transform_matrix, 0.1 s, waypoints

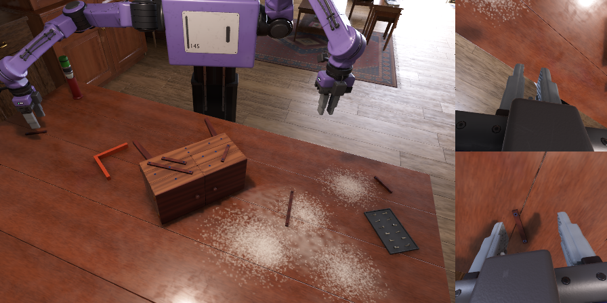R 292 -671 89, 0 1 -100, 97 23 0, 66. L 419 379 273, 0 0 -100, 12 -99 0, 20. Base. Camera 1167 74 785, -73 0 -69, -2 100 3
right matrix: -0.229 0.973 -0.003 0.292 0.973 0.229 0.006 -0.671 0.007 -0.001 -1.000 0.089; gripper: 0.066
left matrix: 0.993 0.117 -0.003 0.419 0.117 -0.993 0.000 0.379 -0.003 0.000 -1.000 0.273; gripper: 0.020
base: 0.000 0.000 0.000

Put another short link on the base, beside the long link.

right matrix: -0.263 0.965 -0.002 0.269 0.965 0.263 -0.002 -0.717 -0.002 -0.002 -1.000 0.068
left matrix: 0.994 0.110 0.004 0.420 0.110 -0.994 -0.001 0.379 0.004 0.001 -1.000 0.273
base: 0.001 0.000 0.000
